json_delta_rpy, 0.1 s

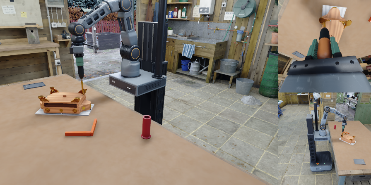R 440 -19 282, 0 0 -100, 50 87 0, 34. Base. Camera 949 977 549, -66 -65 -39, -71 70 3

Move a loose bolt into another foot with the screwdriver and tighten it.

{"arm": {"position": {"x": 0.0, "y": 0.0, "z": -1.0}, "grip": 0.21}}
